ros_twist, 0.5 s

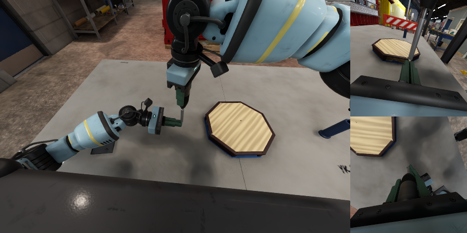R 459 3 268, 0 -1 -100, -93 38 0, 36. L 459 12 113, 1 -99 -15, -100 -1 1, 2. Base. Head 5 54. Camera 190 6 534, 58 5 -81, 9 -100 0

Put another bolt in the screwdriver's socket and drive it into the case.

right_twist: {linear: {x: -0.002, y: 0.001, z: 0.000}, angular: {x: 0.00, y: 0.00, z: 1.47}}
right_gripper: {position: 0.000}
left_twist: {linear: {x: 0.000, y: 0.000, z: 0.000}, angular: {x: 0.00, y: 0.00, z: 0.00}}
left_gripper: {position: 0.000}
cmd_vel: {linear: {x: 0.000, y: 0.000}, angular: {z: 0.000}}
head: {pan: 0.00, tilt: 0.00}
